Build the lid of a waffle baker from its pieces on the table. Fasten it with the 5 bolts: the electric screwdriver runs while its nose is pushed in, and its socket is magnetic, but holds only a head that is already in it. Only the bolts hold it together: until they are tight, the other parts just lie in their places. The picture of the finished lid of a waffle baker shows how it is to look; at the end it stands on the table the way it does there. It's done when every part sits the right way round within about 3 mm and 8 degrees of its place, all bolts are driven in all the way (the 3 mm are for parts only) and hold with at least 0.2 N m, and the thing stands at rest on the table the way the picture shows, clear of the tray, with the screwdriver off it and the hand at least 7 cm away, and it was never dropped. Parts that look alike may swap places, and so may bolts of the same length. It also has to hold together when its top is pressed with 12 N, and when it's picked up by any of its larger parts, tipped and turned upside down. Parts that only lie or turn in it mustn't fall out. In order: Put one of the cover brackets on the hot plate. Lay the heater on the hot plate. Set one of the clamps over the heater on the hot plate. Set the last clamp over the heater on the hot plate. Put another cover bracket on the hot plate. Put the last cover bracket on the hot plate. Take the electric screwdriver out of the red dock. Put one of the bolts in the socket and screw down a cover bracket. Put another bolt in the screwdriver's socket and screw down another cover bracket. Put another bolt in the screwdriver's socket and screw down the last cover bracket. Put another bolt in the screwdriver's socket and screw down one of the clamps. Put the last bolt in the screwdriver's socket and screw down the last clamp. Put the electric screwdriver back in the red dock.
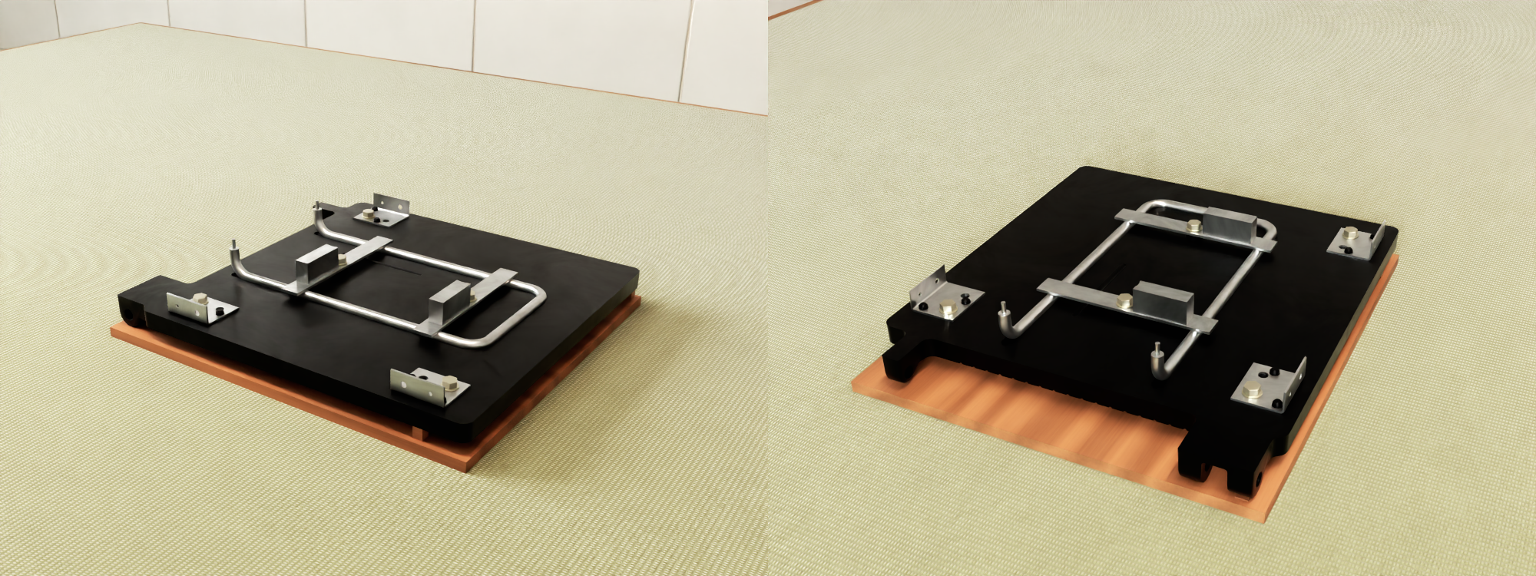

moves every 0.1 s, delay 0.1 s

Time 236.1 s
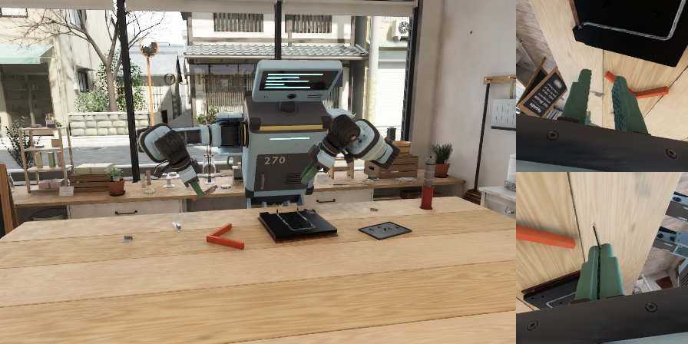C511 R455577533536586536463477590000e396534583 L538563526445578529488527404024e617548563

R548491495498485485500 L503487499486523519500
R548490495498486485500e520501475 L503486499485522520503
R548490495498486485500 L502486499484521520500
R548491495498486485500 L503486499483520521495
R548492495497487485500 L503486499483519521500
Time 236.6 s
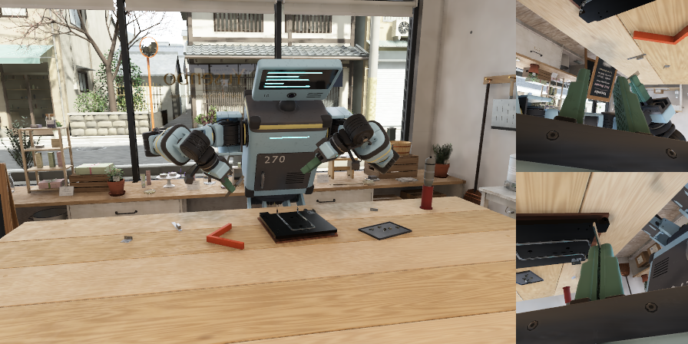C511 R484571530547575546433497574000e409537566 L539555526431562536443483419023e616553564

R549490494497487485500e527505476 L504485498483517520500
R549490494497487484500 L503488499486513516500
R549490493496488484500 L502492500490509512500
R549491493496489483500 L500495500494505507500
R549491493496489483500
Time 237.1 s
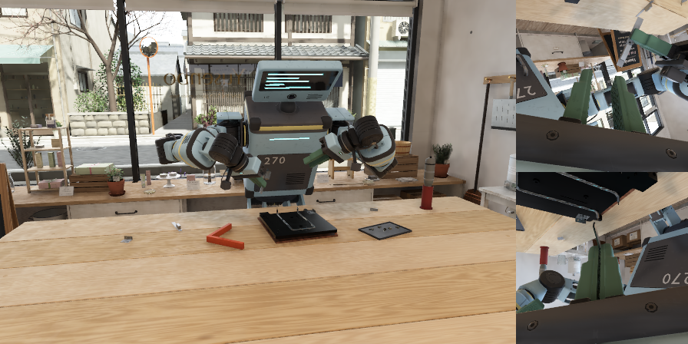C511 R511566526556563553420524556000e426541553 L541549525424551539437451440022e615556564

R548490494495490483500e535506483
R545489496495491484500
R537491497496493486500 L500499501
R527494498497495490500
R514497499498497495500
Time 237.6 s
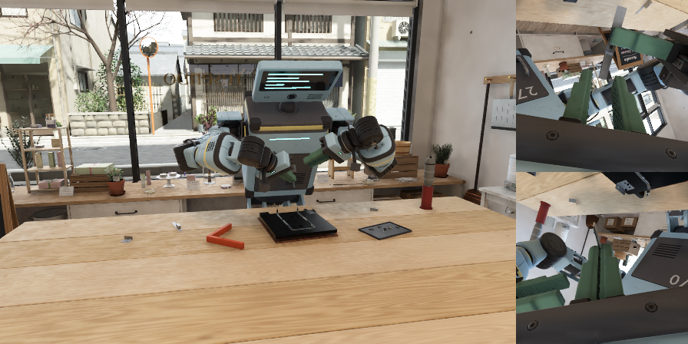C511 R531561524562552558422547541000e441544546 L541549525423551539437451440022e615557564

R505498499
hold
hold
hold
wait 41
L494504502e501501500
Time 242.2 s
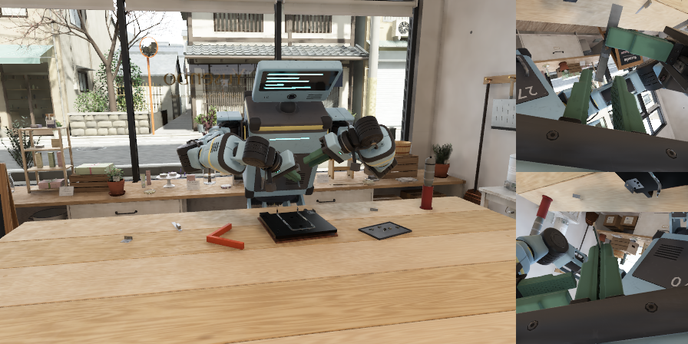C511 R533560523563552558423550539000e444545545 L541549525423551539437451440022e615557564

L487508505
L485510507
L487509507
L489508505
L491507504
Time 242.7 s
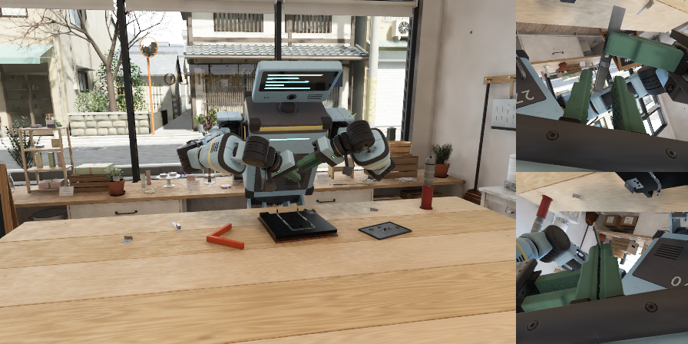C511 R533560523563552558423550539000e444545545 L534553528423551539437451440022e613560565

L494505503
hold
hold
L500499500500500500478
hold
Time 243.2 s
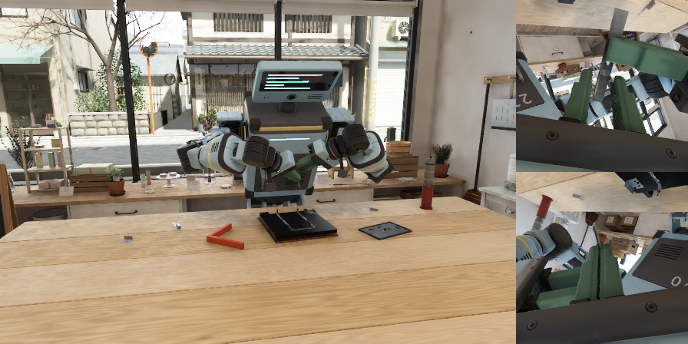C511 R533560523563552558423550539000e444545545 L532555529423551539437451440022e613561565

hold
L500500499
hold
R500500501
R500500501
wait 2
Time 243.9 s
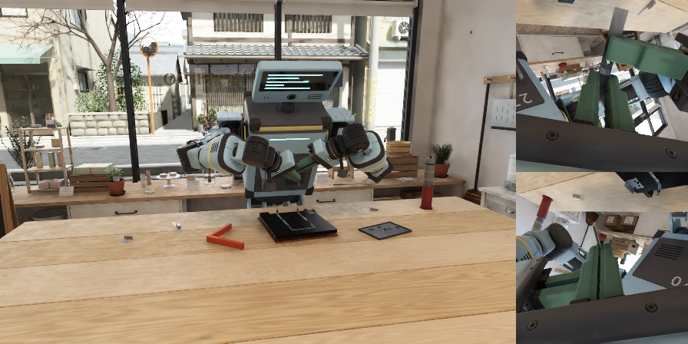C511 R533560523563551558423550539000e444545545 L532554529424551540436451441008e613561565

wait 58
R500500501500500500514
hold
hold
hold
hold
R496497496
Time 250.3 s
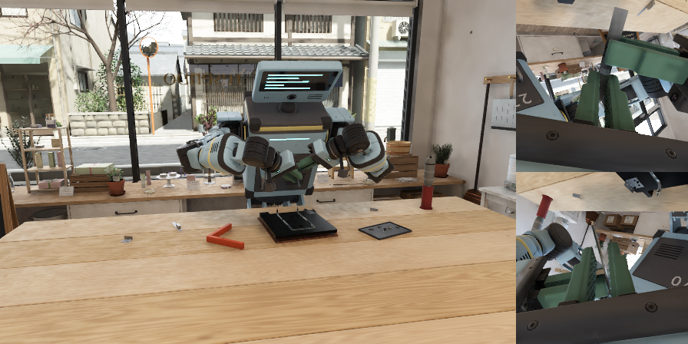C511 R533560524563551558423550539014e444545545 L532554529423551539437451440008e613561565

R491493491
R482490487501502502500
R472491486503504507505
R464499491505509514500e480485506 L499503501501498497500
R462510501507513521500 L498508502503496491500
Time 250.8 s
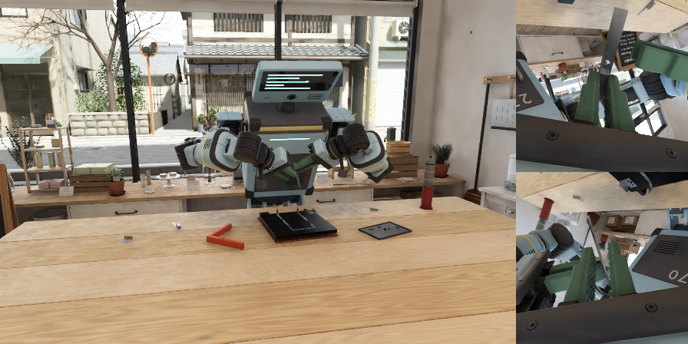C511 R524557518562554557421543544019e439540546 L532555529424551539437451440008e613561565

R461516507508517525500 L497514504506492484500
R460517507508519526500 L496520506508487478500
R459516506507520525500 L495522507508483474500
R459516506506520523500 L494524508507482473500
R457517507505521523500e470489519 L494524508506480474500
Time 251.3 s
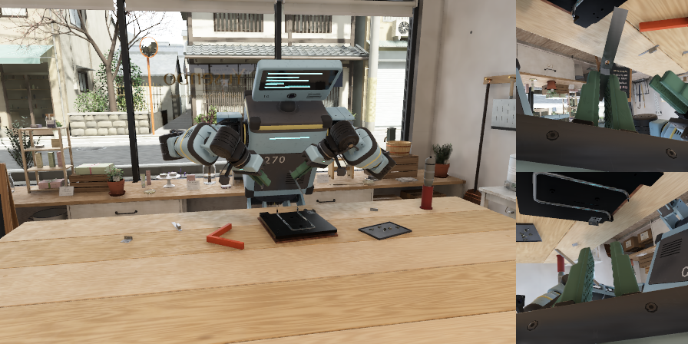C511 R504564521552570548429504571019e425536553 L530563532436570532438479424008e614557565

R458518506505522523505 L494523508505479475500e496487494
R458517507504524522500 L495523508504478475500
R458515507503524520497 L496521507502477476500
R458517506502525520500 L496521508500475477500
R460517505501526519500 L495520507498475478500
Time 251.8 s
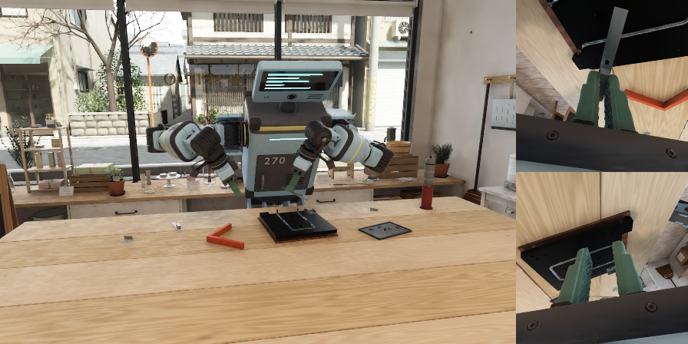C511 R479575525537586534476473593021e407532568 L527577536468593516476509403008e609550561

R460517506501527518500 L495521506497475479500
R459517506500527517500 L495521506496475480500
R459516505499527517500 L496523506495480485500
R459515506498528516500 L498526504496487491500
R460515506497529515500 L500525502498493495500
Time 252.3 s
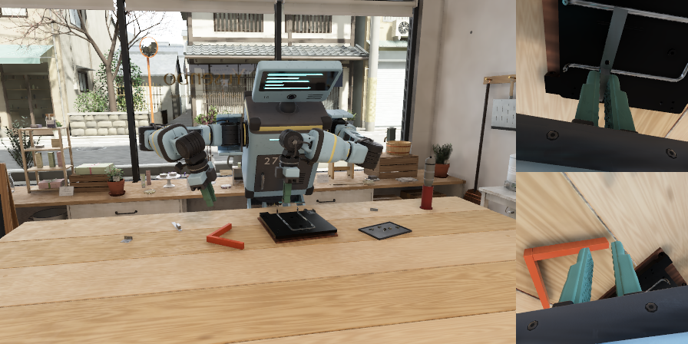C511 R456584529520596520534474590021e397532582 L525589540498600501520502402008e599548560

R460516507496529514500 L500522500
R460516507495529512500 L500515500e501504501
R461515507494528511500 L500506500
R467513505494523509500
R476510504495517506500 L500500500
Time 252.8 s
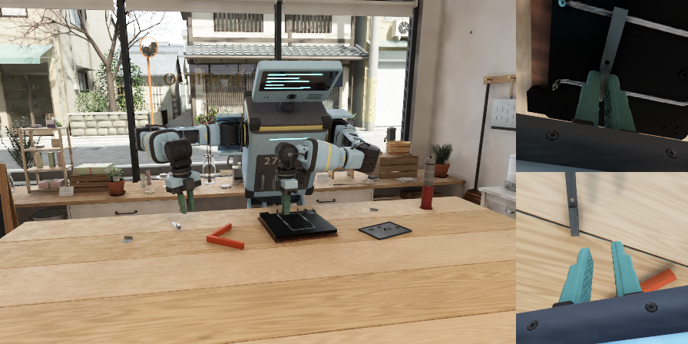C511 R435592533504600505580494560021e390534597 L525597540500600500524500403008e599551560

R487505502497510504500
R495502501499504502500
hold
hold
hold
hold
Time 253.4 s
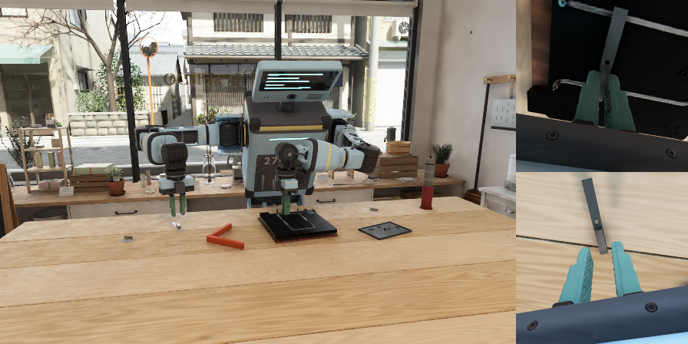C511 R430594534499600501587500550021e389535599 L525597540500600500524500403008e599551560

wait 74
L500502500
L501505500500500499500
L501505500
L500504500
L500503500
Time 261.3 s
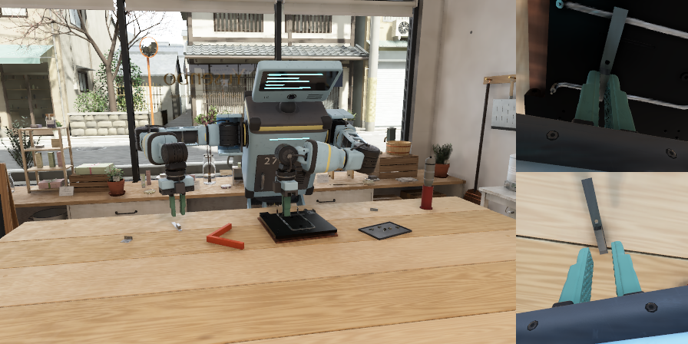C511 R430594534499600501587500550021e389535599 L525599540501600500524500403008e599552560

L500503500
L500503500
L500503500
L500500500
hold
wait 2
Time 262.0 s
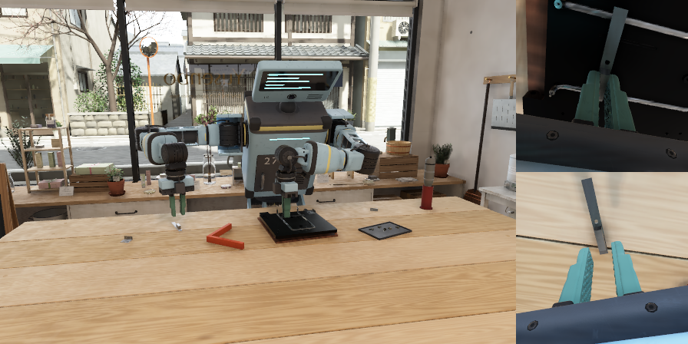C511 R430594534499600501587500550021e389535599 L525599540501600500524500403008e599552561

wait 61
L500500500500500500514
L500500500500500500511
hold
hold
hold
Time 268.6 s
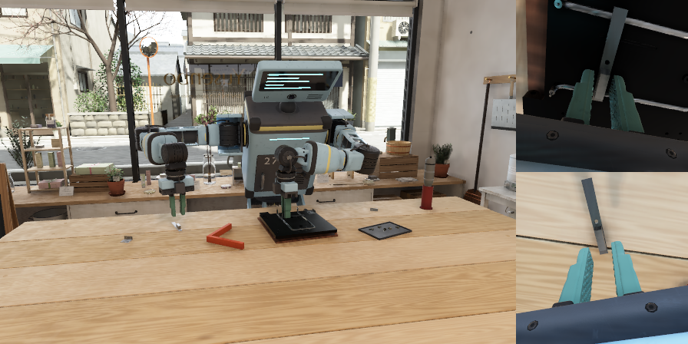C511 R430594534499600501587500550021e389535599 L525599540501600500524500403019e599552561

L500492500
L500483500
L500478500
L500479500
L500486500
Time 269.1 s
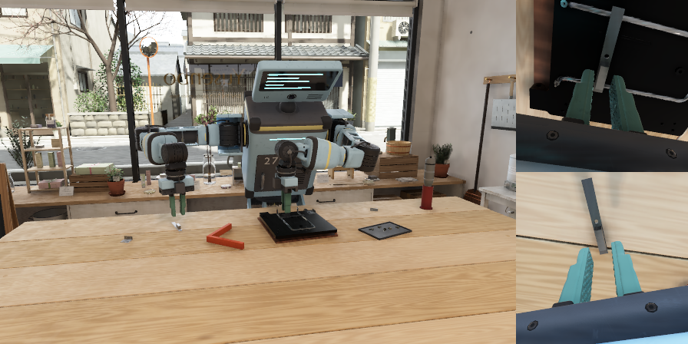C511 R430594534499600501587500550021e389535599 L525592540501600500524500403019e598548560

hold
L500499500
hold
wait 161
R500504500
R499510499500501500500
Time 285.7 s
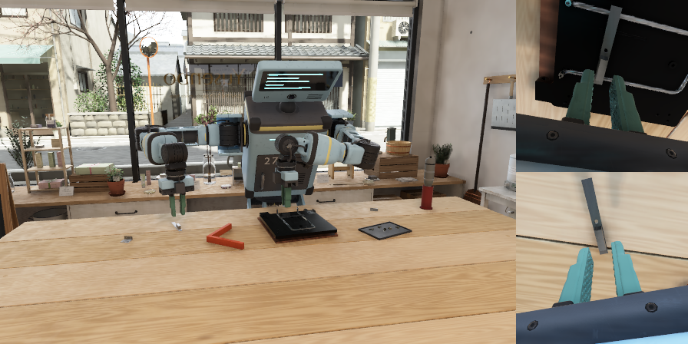C511 R430595534499600501587500550021e389535599 L525590540501600500524500403019e598547560

R499516499
R499519499500501500500
R499517500
R500512500
R500509499
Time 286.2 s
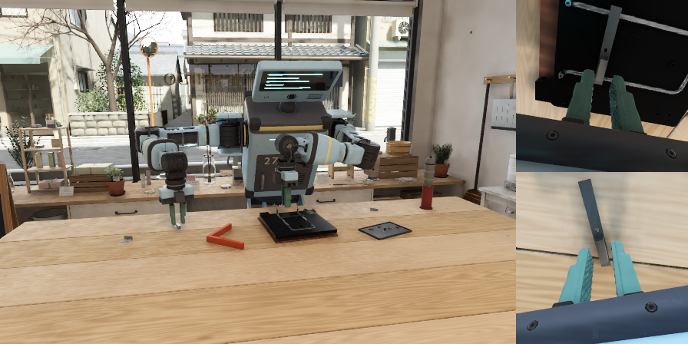C511 R429603534499600501588500548021e389536598 L525590540501600500524500403019e598547560

R500508499
R500506499
hold
hold
R500500501500500500478
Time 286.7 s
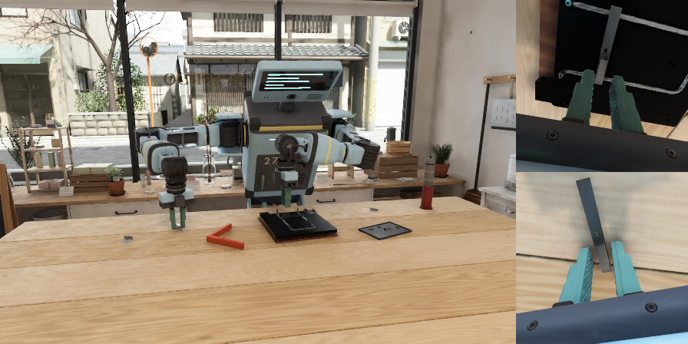C511 R429606533499600501588500548021e389536598 L525590540501600500524500403019e598547560

hold
R500500500
hold
hold
hold
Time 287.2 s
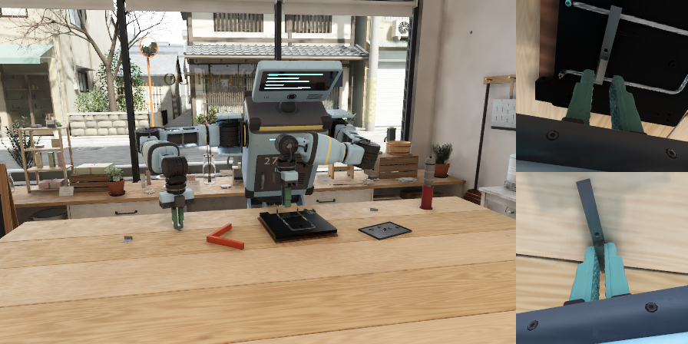C511 R429606533499600501588500548008e389536598 L525590540501600500524500403019e598547560

hold
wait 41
R500497500 L500498500
R500488500 L501490501
R502478500500501500500 L505484502e506482498
R507469500500504500500 L518484504e520478500
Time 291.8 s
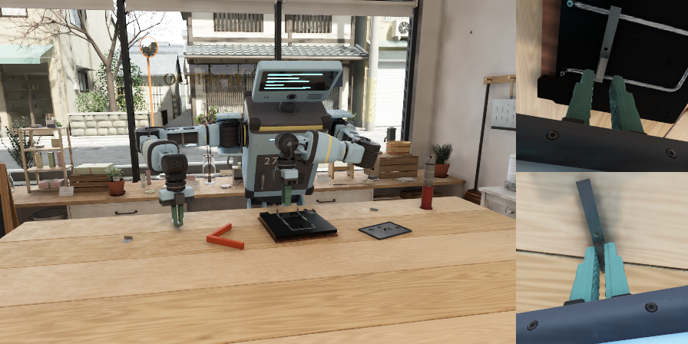C511 R429602533499600501588500548008e389536598 L526587540501600500524500403019e598547560

R516465499500509500500 L532488506
R532473497500516500500 L541494507
R544484495501522500500 L546498508
R549491493501524500500 L547499508
R549494493500525500500e520495463 L547499508e544499516
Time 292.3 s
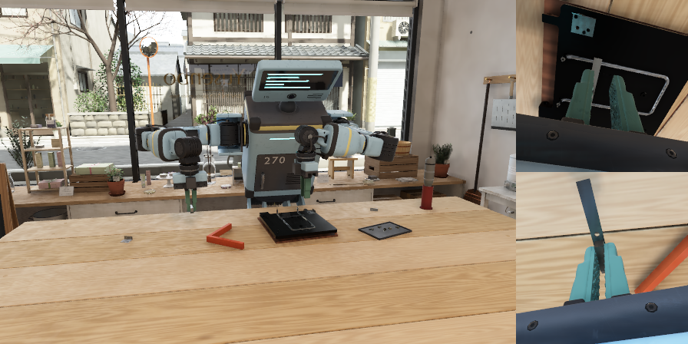C511 R445589532500600501597500523008e392534591 L545583543501600500524500403019e616542562

R548495493500526500500 L547498509
R547494493500526500500 L547497511
R548495493500525500500 L546496511
R549496493500525500500 L545496511501500500500
R548498493500526499500e532495468 L545497510
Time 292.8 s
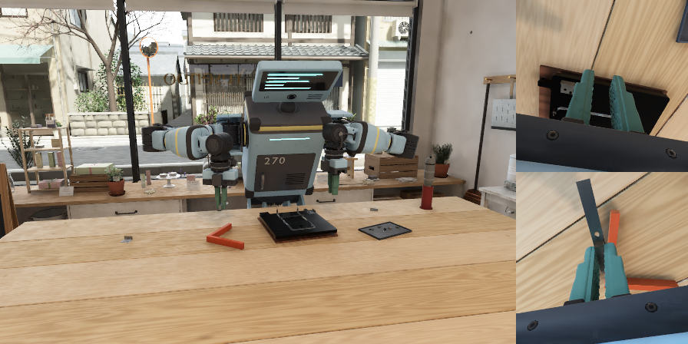C511 R473586527500600502596501471008e408532567 L573581549501600500524500403019e644542576

R548499493500526499500 L546497510500500500500e536496533
R548499493500526500500 L546497510
R550500493500526500500 L546497510
R549502493500525500500 L544499510
R550500493500525500500 L540497509
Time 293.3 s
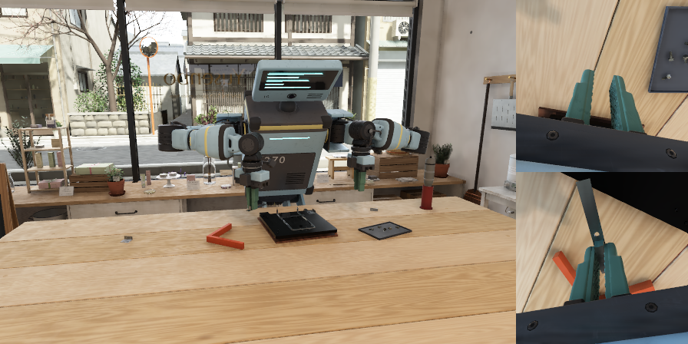C511 R497586524501600502574501433008e424529553 L596580554501600500524500403019e659541591

R550501494500525499500 L531498507
R550502494499526499500 L521499505
R547503493499525500500 L509500502
R541506494500522500500 L502500500
R529513496500515500500
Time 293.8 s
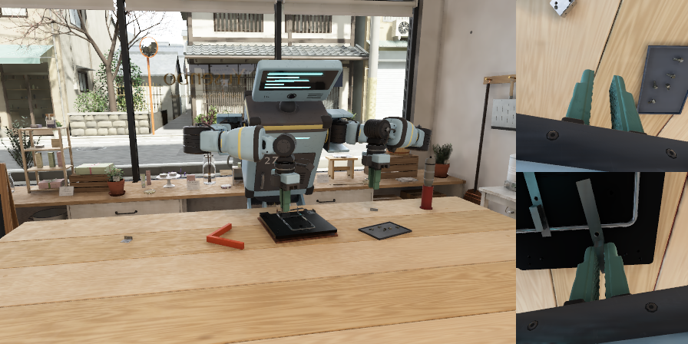C511 R524587520501600501536501407008e449530543 L608579556501600500524500403019e667540603

R516519497500509499500
R507520499
R502517500
R500510500
hold
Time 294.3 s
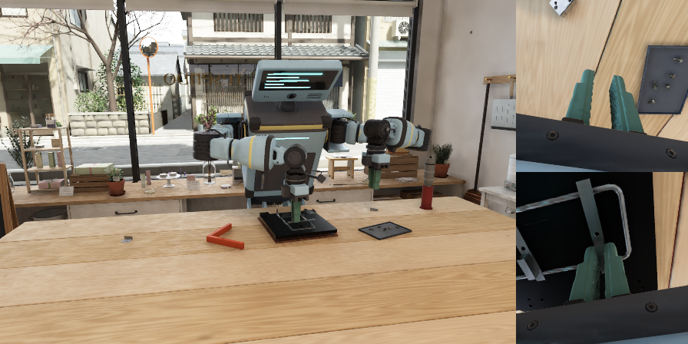C511 R531596519502600501524501403008e457535541 L608579556501600500524500403019e667540603

hold
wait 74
R499501500
R499503499499500500500
R498505499
R499505500
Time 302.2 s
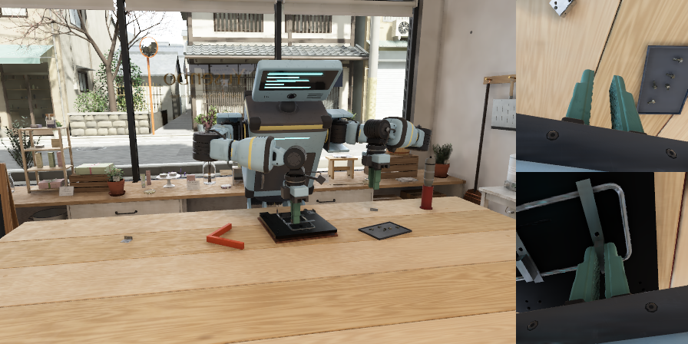C511 R530597519502600501524500403008e457536541 L608579556501600500524500403019e667540603

R500504500
R500503500
R500503500
hold
R500500500
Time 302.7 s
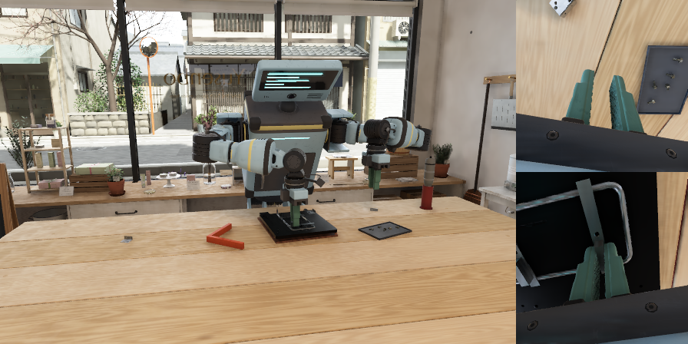C511 R530599519502600500524500403008e457537542 L608579556501600500524500403019e667540603

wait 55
R500500500500500500514
R500500500500500500511
hold
hold
R500498500
R500490500
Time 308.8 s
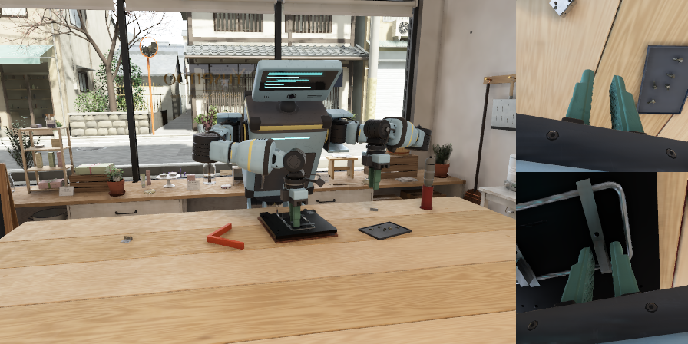C511 R530599519502600500524500403019e457537542 L608579556501600500524500403019e667540603

R500482500
R500479500
R500482500
R500490500
R500496500
